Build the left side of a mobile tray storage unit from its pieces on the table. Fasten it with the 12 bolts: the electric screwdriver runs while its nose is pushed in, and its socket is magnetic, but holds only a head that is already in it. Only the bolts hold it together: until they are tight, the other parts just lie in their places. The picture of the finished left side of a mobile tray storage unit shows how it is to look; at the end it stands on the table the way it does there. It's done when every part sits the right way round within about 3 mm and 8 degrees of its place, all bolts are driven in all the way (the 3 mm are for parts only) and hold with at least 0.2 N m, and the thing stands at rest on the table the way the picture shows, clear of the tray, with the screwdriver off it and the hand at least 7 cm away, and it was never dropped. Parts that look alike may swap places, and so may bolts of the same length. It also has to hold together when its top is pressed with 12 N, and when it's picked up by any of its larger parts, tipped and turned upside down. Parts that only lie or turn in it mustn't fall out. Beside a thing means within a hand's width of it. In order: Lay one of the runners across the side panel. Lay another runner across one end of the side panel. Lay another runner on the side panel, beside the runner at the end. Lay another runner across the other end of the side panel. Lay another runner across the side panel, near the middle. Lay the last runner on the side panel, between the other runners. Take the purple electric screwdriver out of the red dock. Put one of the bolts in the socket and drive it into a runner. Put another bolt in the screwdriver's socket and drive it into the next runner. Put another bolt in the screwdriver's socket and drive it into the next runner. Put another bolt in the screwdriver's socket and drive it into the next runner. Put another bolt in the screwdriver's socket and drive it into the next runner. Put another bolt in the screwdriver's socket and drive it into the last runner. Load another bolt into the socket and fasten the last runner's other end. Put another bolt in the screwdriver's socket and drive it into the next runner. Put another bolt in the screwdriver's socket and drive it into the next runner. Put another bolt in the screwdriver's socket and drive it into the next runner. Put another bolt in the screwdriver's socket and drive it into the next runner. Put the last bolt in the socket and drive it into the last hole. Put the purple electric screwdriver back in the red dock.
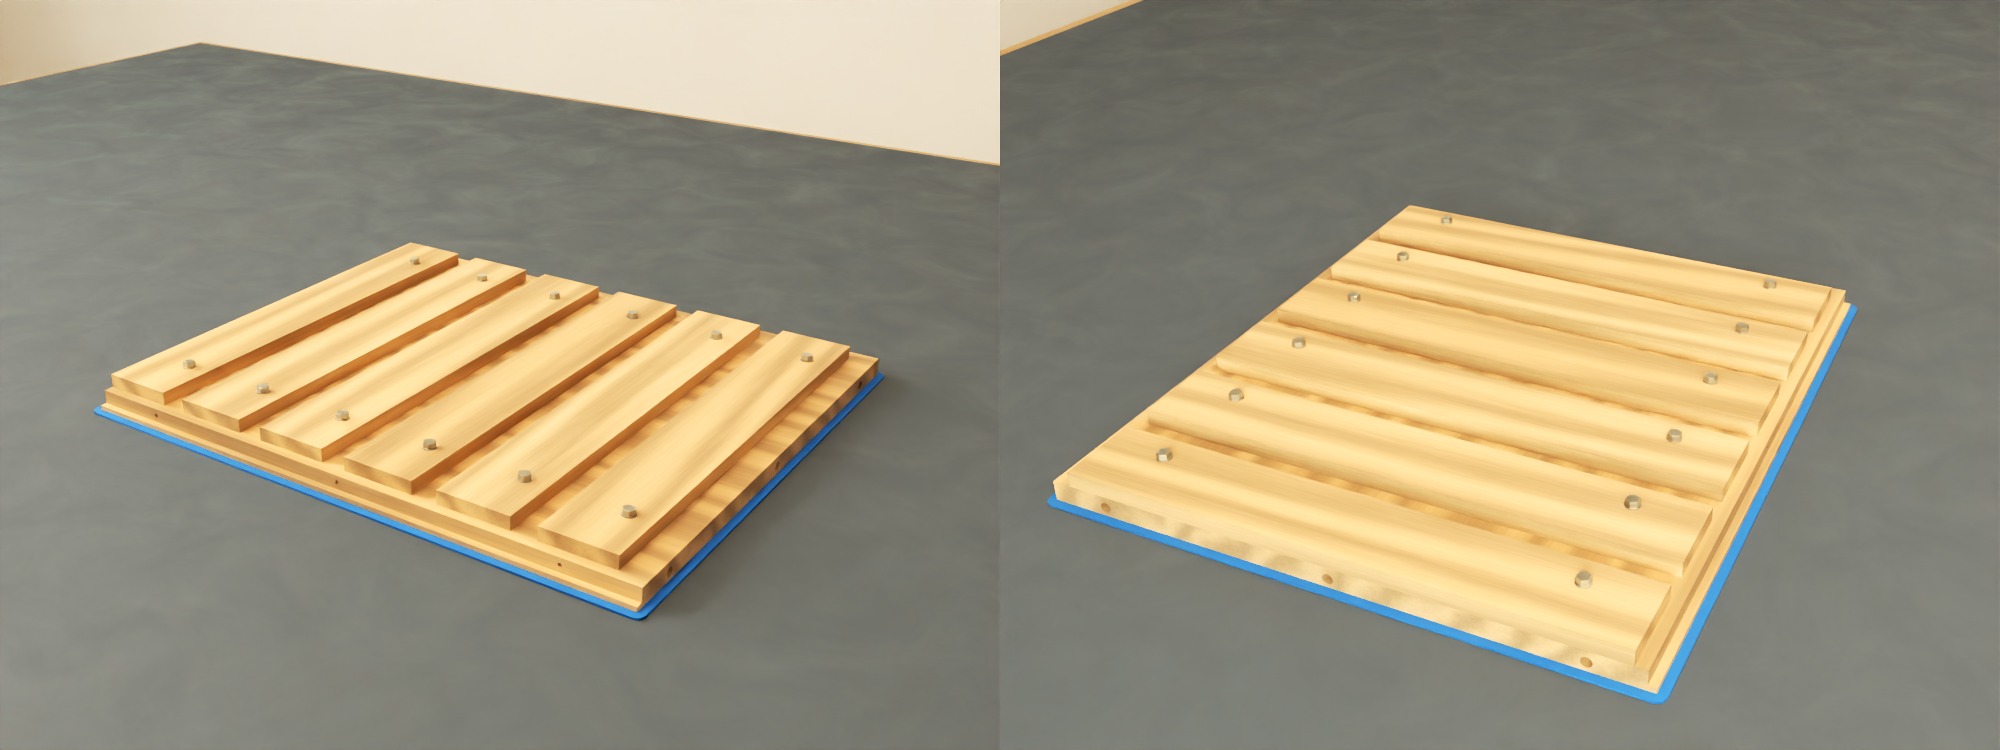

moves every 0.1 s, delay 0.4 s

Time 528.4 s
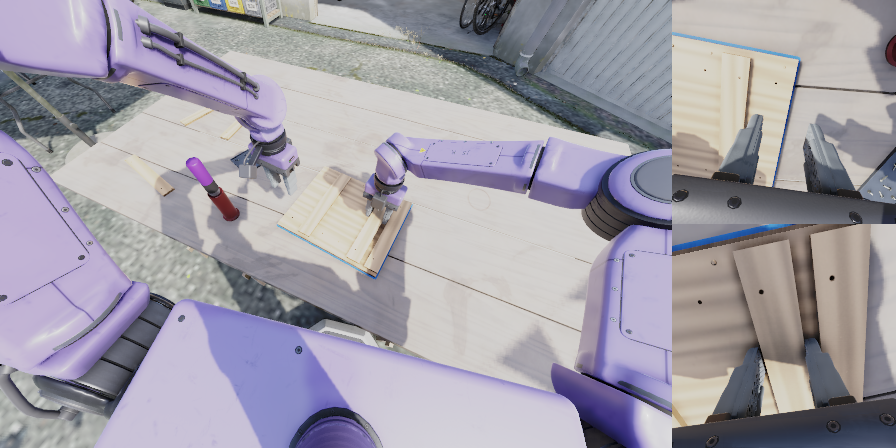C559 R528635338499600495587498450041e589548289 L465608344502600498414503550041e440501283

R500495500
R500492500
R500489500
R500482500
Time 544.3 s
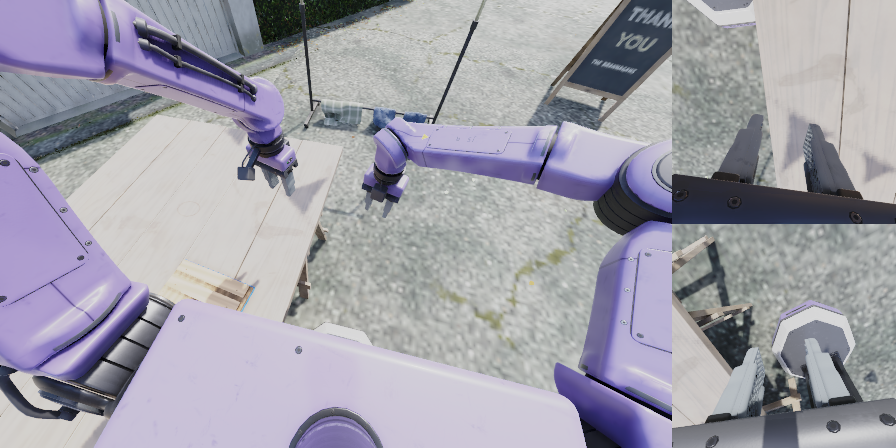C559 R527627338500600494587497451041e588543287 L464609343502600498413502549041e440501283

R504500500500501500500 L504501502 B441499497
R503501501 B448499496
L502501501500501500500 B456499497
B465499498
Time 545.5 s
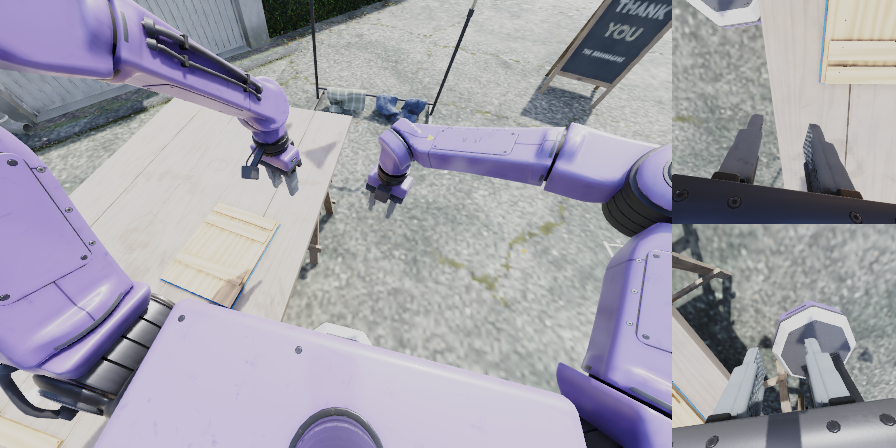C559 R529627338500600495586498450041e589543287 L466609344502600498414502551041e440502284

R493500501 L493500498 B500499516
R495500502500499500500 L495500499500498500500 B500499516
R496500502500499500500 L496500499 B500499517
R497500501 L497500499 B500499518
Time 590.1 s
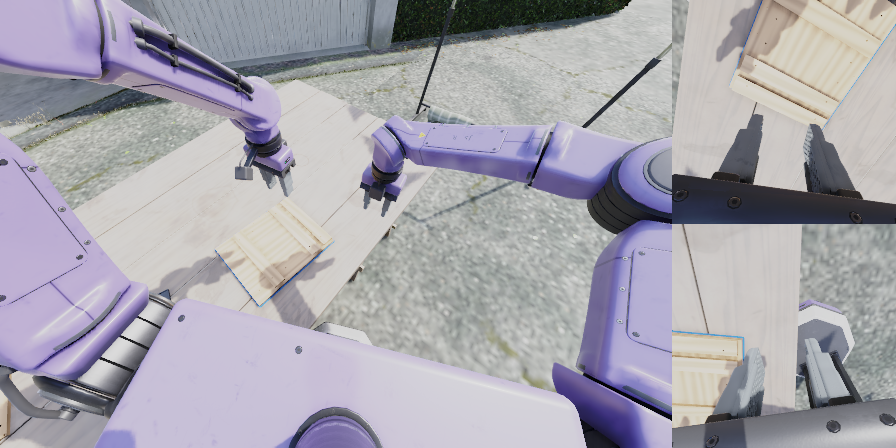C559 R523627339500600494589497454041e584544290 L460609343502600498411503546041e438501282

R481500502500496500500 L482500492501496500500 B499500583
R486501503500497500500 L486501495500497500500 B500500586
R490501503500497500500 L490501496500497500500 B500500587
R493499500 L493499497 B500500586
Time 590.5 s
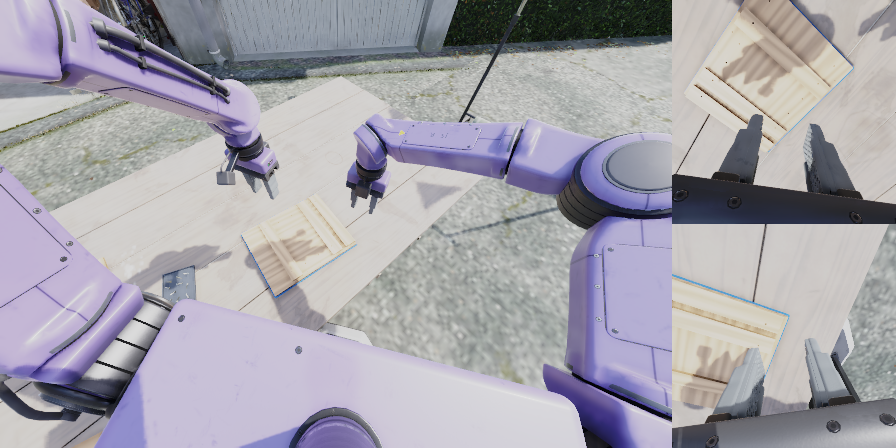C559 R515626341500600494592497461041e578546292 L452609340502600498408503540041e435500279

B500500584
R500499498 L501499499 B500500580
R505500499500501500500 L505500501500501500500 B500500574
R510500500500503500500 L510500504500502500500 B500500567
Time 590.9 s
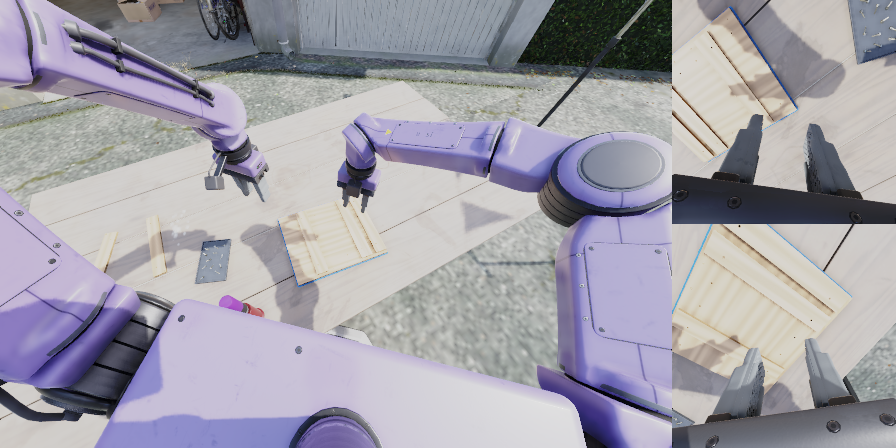C560 R511627341501600493593497464041e573546292 L448609338503600498407503537041e433499276

R515500499500504500500 L514500505500504500500 B500500559
R518500497500504500500 L518499506500504501500 B500500549
R521500496500505500500 L521500507500505501500 B500500538
R524500495500506500500 L524499508500506500500 B500500526
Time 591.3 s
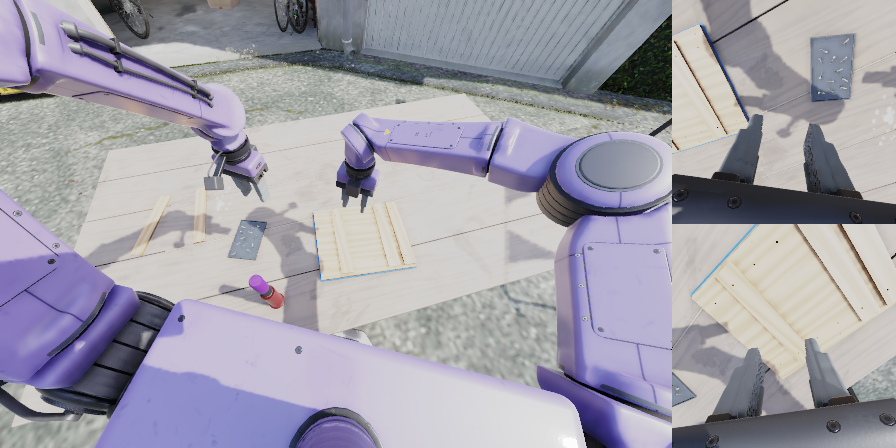C559 R512627341501600494593497463041e574546293 L449609338503600498407503537041e433499277

R527500495500506500500 L527500509500506500500 B500500515
R528500494500506500500 L528500508500506500500
R526500494500506500500 L527500507500506500500
R521500495500505500500 L522500505500505500500
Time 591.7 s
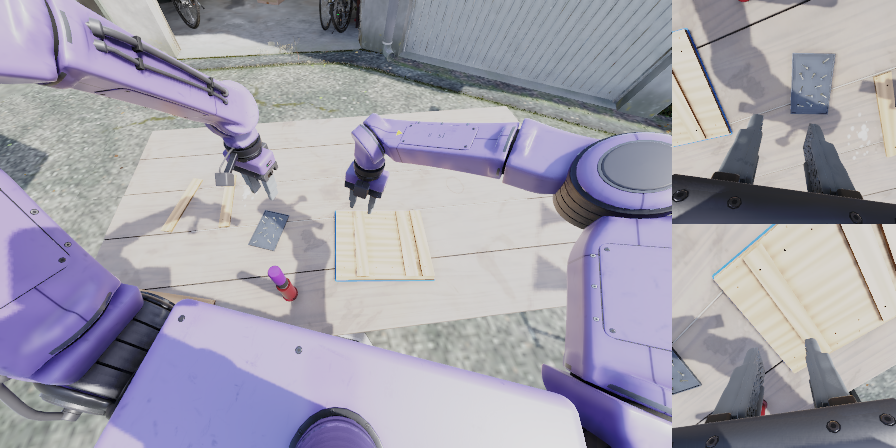C559 R518627340501600494591497458041e580545291 L455609341502600498409503542041e436500280

R513500496 L514500503
R506500498500502500500 L507500502500502500500
hold
hold
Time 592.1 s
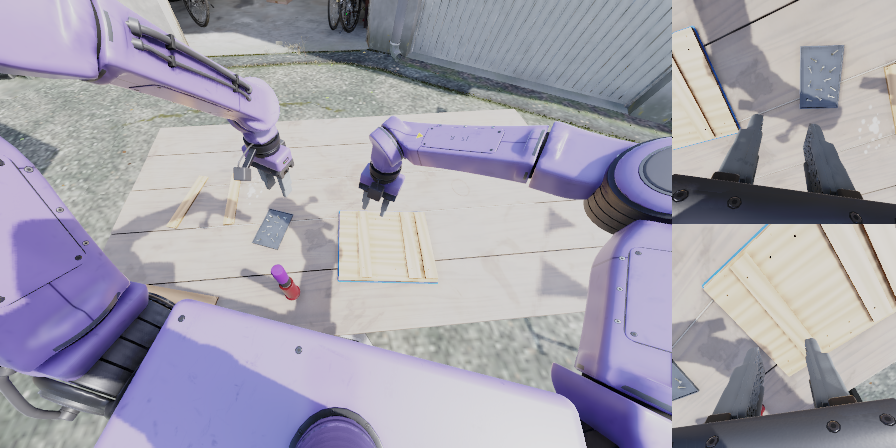C559 R526627338500600494588497452041e587544288 L463609343502600497413503549041e439501283

hold
hold
hold
hold
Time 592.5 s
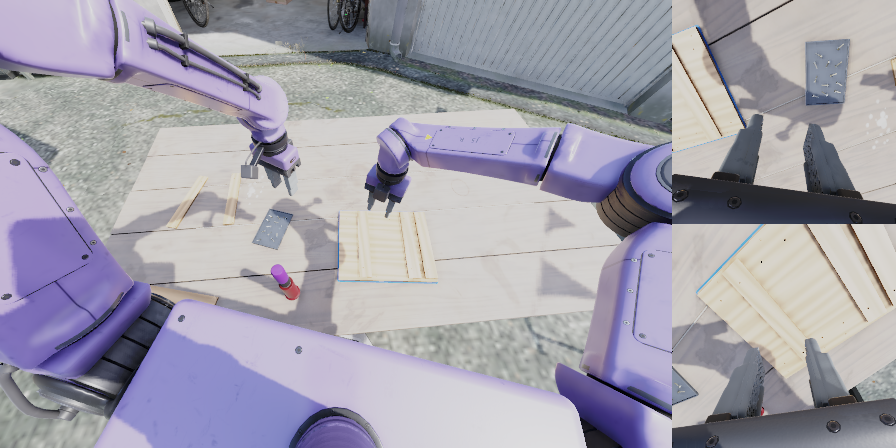C559 R528627338500600494587497450041e589544287 L465609344502600497413503550041e441502283

hold
hold
hold
hold
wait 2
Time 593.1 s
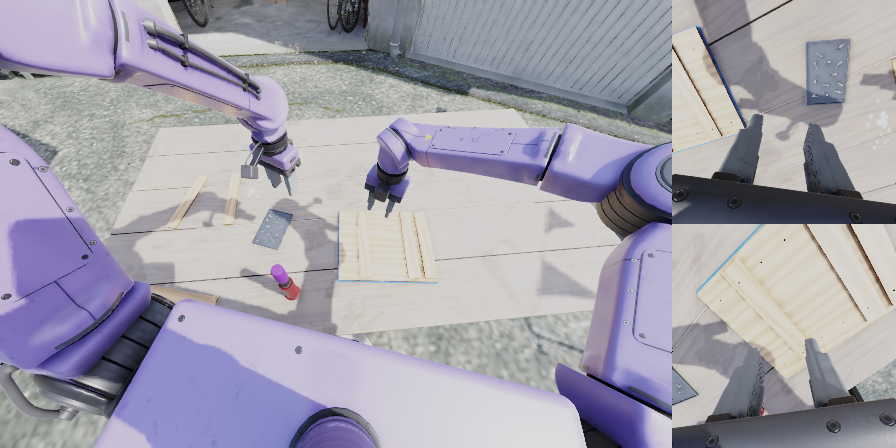C559 R528627338500600494587497450041e588544287 L465609344502600497413503550041e441502283

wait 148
L497501501500499500500
L492504504500498500500
L482508508500495500500
L473512512500493500500
L463517516500490500500
L455521520500489500517
L450524522500487500500
L447525523500486501500
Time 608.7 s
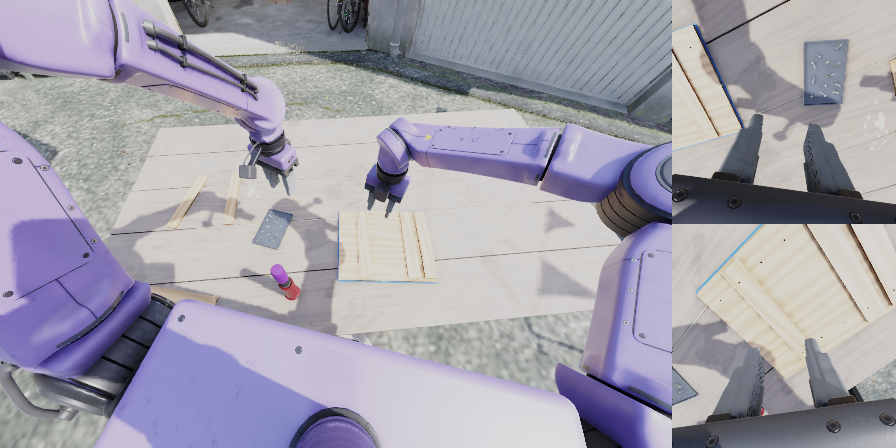C559 R528627338500600494587497450041e588544287 L462611345502600497412503547041e439503286

L446525524501486501500
L446525524501486501500
L446525524501486501500
L446526524501486501500
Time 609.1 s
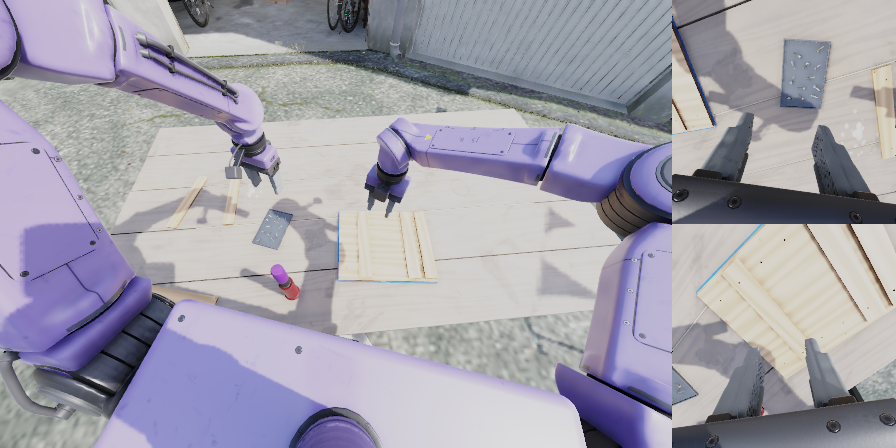C559 R528627338500600494587497450041e589544287 L448618352502600497407503535058e434507292

L446526524501486501500
L446527523501486500500
L447526523500486500500
L449524522500486500500
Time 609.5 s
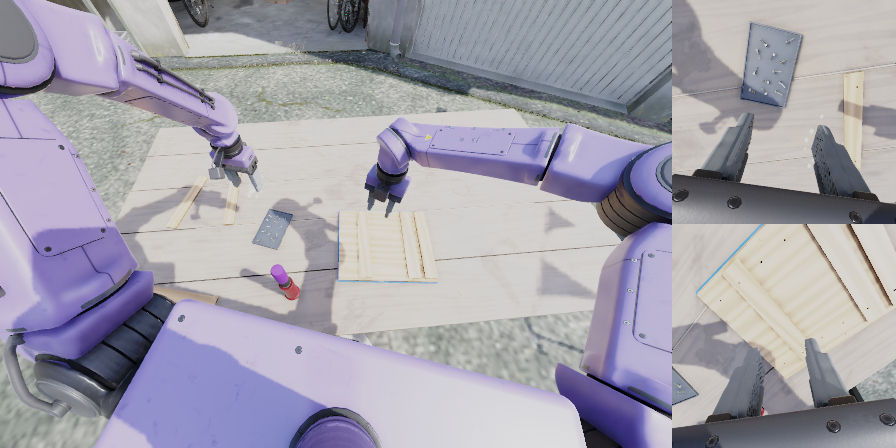C559 R528627338500600494587497450041e589544287 L430626359502600498402503520058e428514300

L455521521501488501500
L462517518501490501500
L473512513501493501500
L482508509501495500500
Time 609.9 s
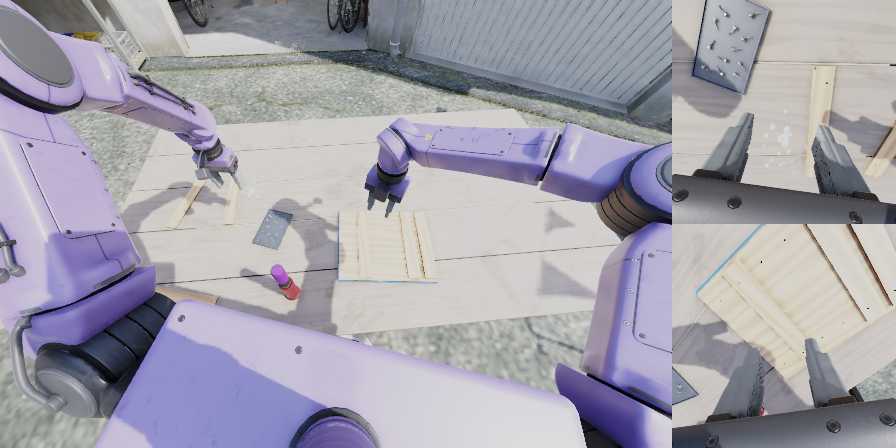C559 R528627338500600494587497450041e589544287 L412635367503600498400503504058e420525308

L491504505
hold
hold
hold
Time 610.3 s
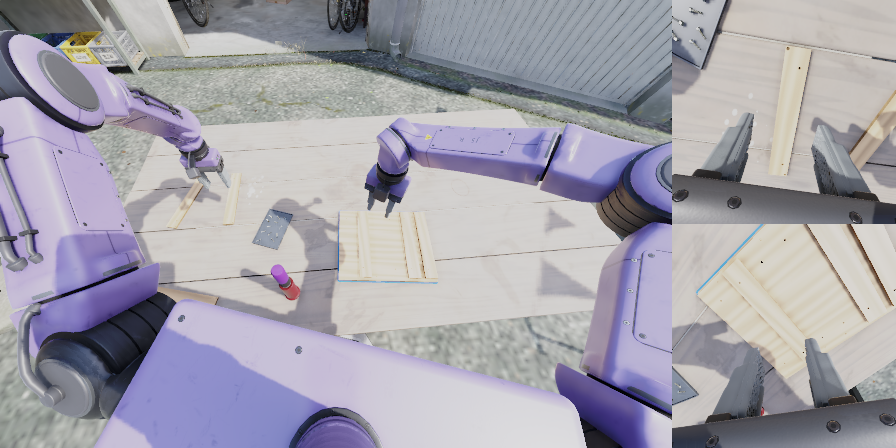C559 R528627338500600494587497450041e589544287 L399641372502600498400502492058e416532311

hold
hold
hold
hold
hold
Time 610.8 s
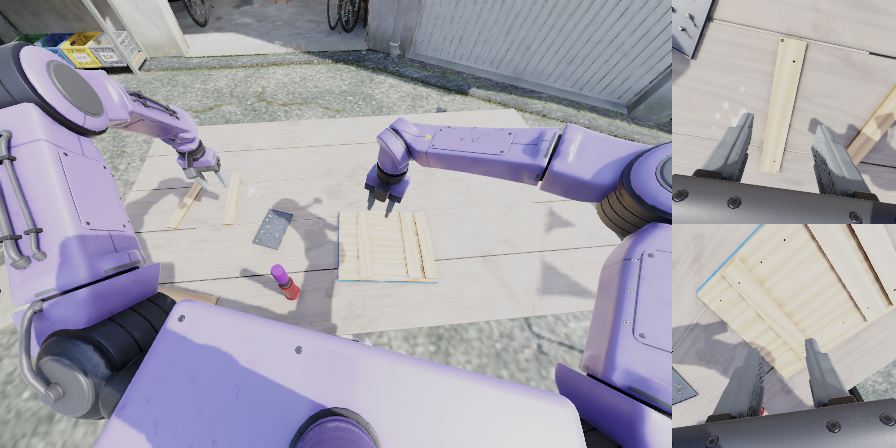C559 R528627338500600494587497450041e589544287 L398641373502600499400502491058e415533311

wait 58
L500501500
L500505500
L500511500
L500522500
L500532501
L501545501500499501500
L501552502
L501552502
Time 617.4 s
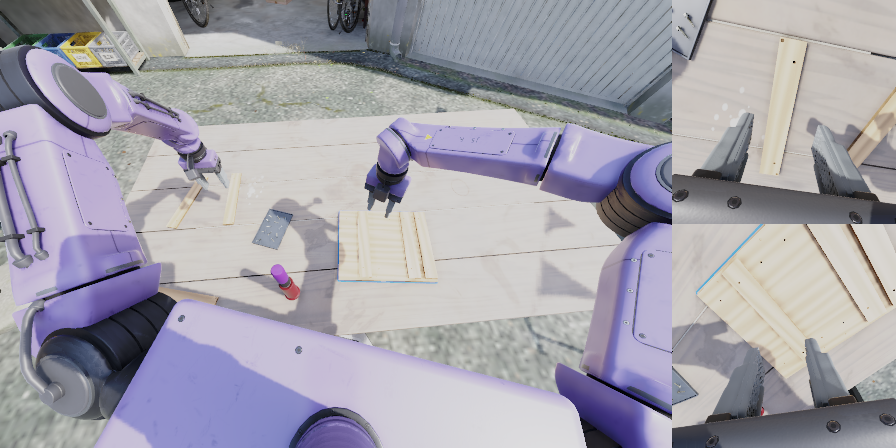C559 R528627338500600494587497450041e588544287 L398645373502600499400502491058e415535313

L501547501
L500537501
L500527500
L500517500
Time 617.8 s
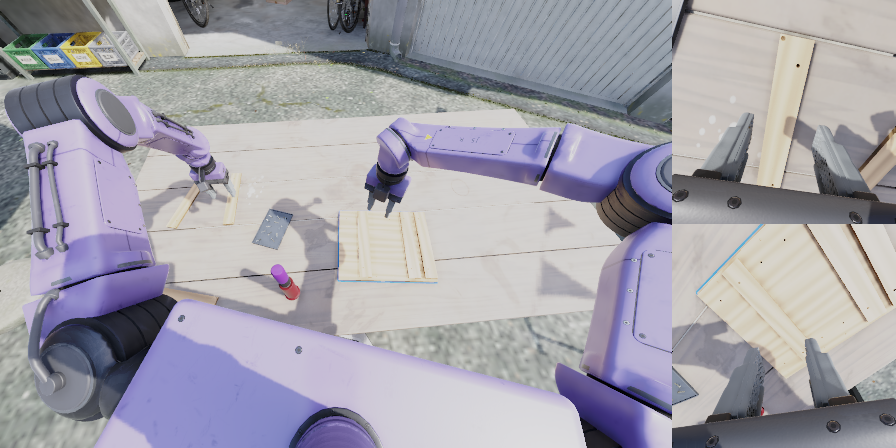C559 R528627338500600494587497450041e589544287 L398660374502600498401501490058e415546317

L500510500
L500505500
L500502500
hold
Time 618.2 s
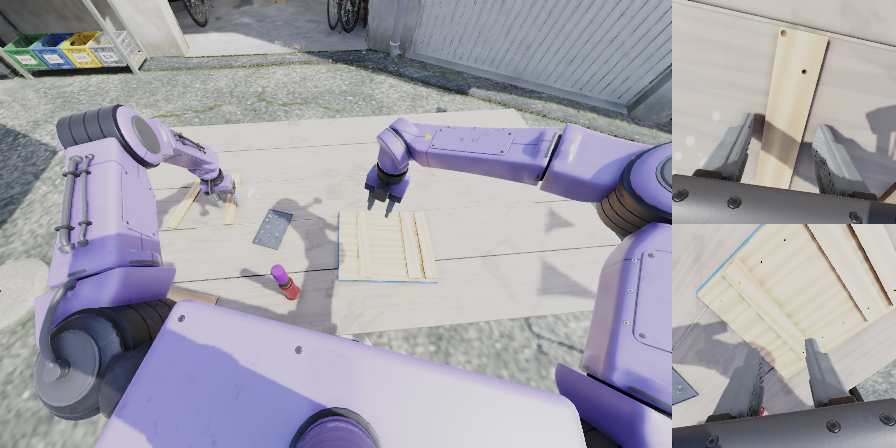C559 R528627338500600494587497450041e589544287 L398671374502600499401501490058e416555320

L500500500500500500460
L500500500500500500460
L500500500500500500460
L501500500500500500490
L500500500500500500490
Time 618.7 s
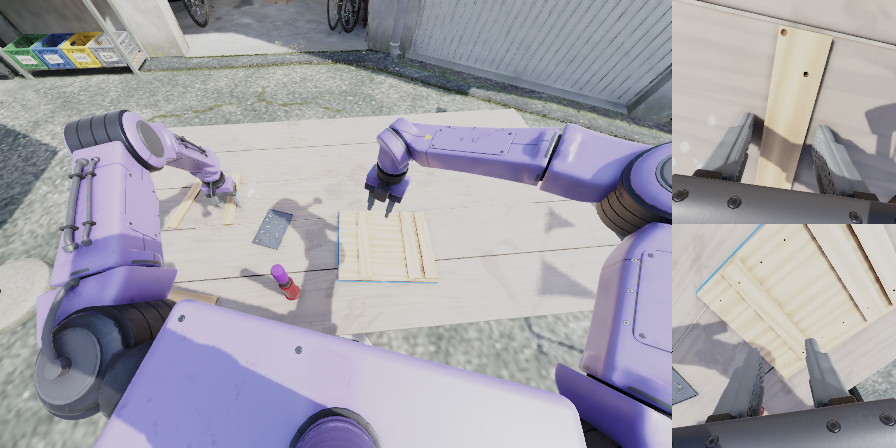C559 R528627338500600494587497450041e589544287 L398672374502600499401501490058e415556320

L500500500500500500490
hold
hold
hold
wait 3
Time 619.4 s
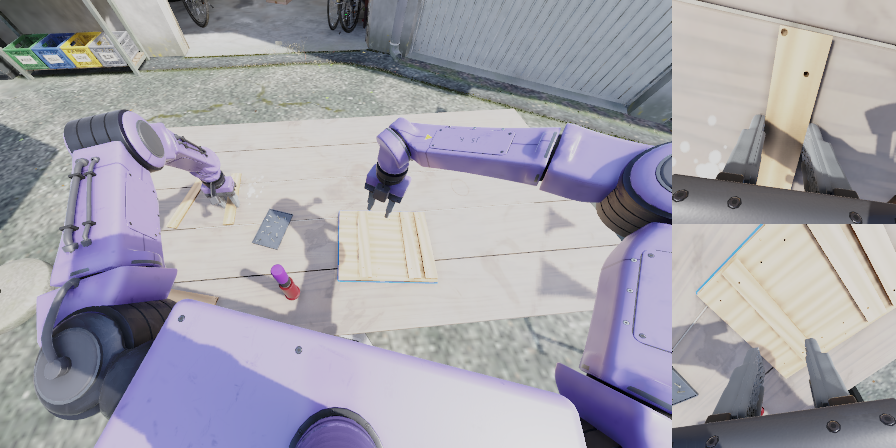C559 R528627338500600494587497450041e588544287 L398672374502600499401501490037e415556320

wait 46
L500499500
L500497500
L500494500
L501489500
L500483500
L500478500
L500476500
L500477500
L500481500
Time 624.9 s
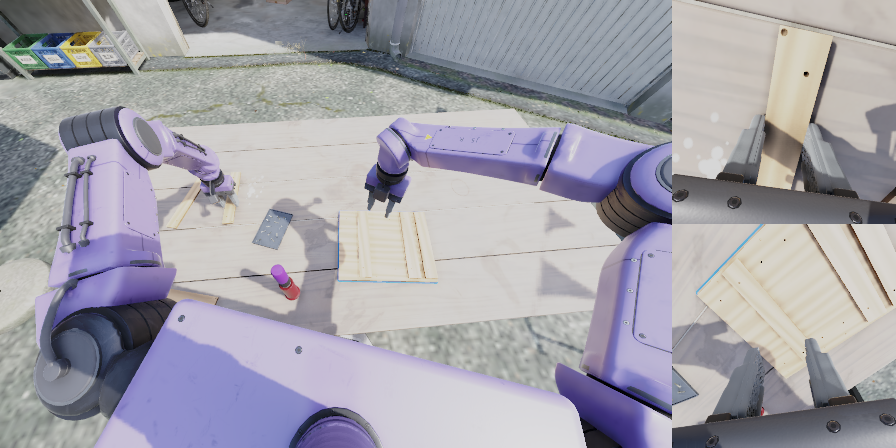C559 R528627338500600494587497450041e589544287 L398670374502600499401501490037e416554319

L500486500
L500492500
L500496500
hold
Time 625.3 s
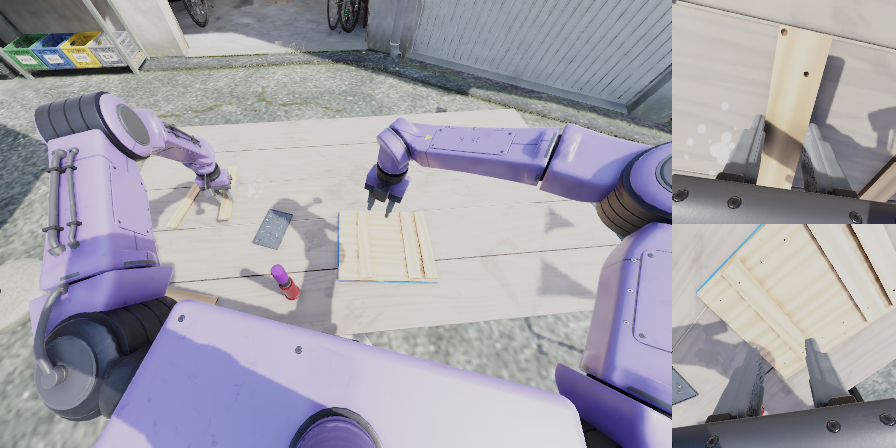C559 R528627338500600494587497450041e588544287 L398662374502600499401501490037e415548318

hold
hold
hold
hold
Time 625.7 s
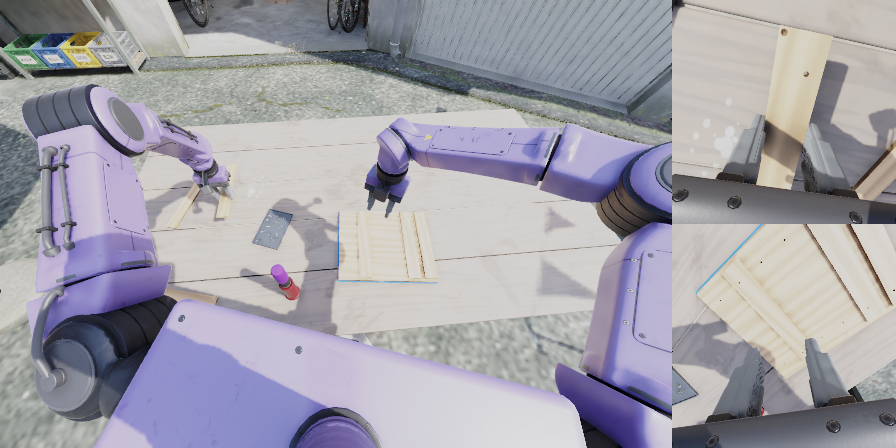C559 R528627338500600494587497450041e589544287 L398660374502600499401501490037e415546317

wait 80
R500500499500500501500 L502499498499500499500
R500500498500501502500 L505497496498499498500
R500499496499502505500 L511493493497499496500
R499499494498504508500 L518487488494498493500
R499498492497506513500 L527481483492497489500
R498498489497508517500 L535475477489496485500
R498497488497510520517 L541472474487495482500
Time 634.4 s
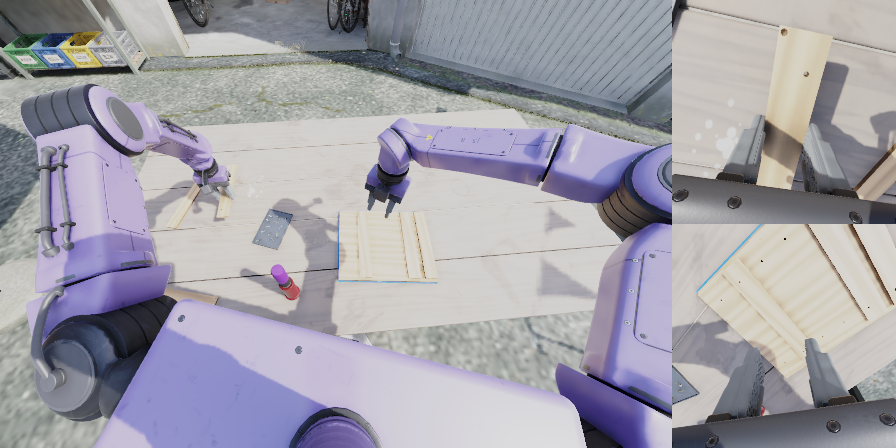C559 R528627337498600494586499450041e590544287 L399659373503600497401503489037e415545317

R497497487497510521500 L543470472486495481500
R497497487498510521500 L544469472486495480500
R496497487498510522500 L544469472486495480500
R496497487499510522500 L544469472486495480500
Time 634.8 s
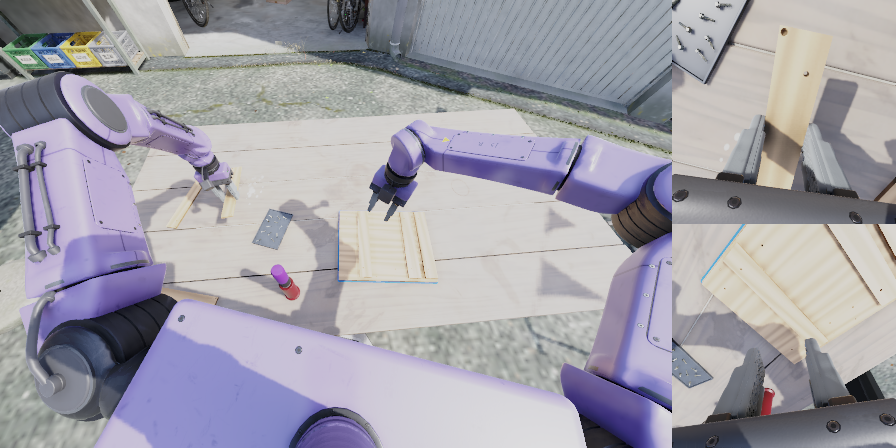C559 R527626334480598491581511443042e599549283 L409652367518598487403516484037e413540314

R497496487499510522500 L544468472486495480500
R497495488500510522500 L544468472487495479500
R498494488501510522500 L545468473487495479500
R498495489502510522500 L544468473488495478500
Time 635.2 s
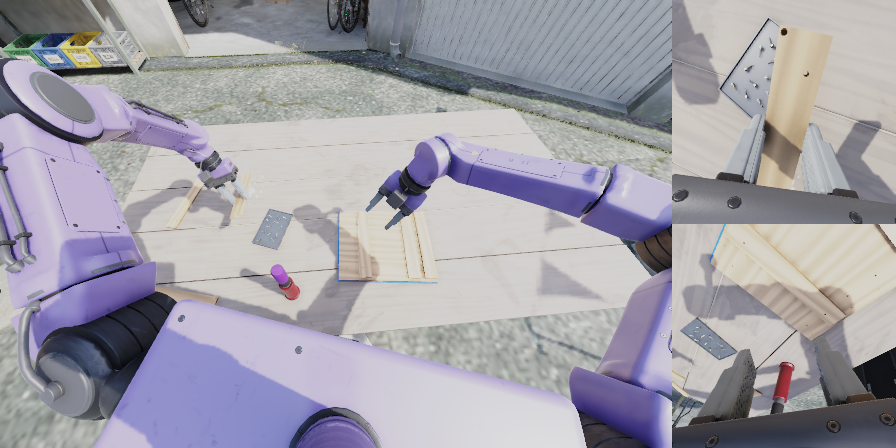C559 R526625330456590493569529433058e610556276 L424642358540588475409533475037e409536310

R498494489502510522500 L544469473488495478500
R498495489502510522500 L543472473489495478500
R499494489503510522500 L543475473489495478500
R500494490504510520500 L542479474489495478500
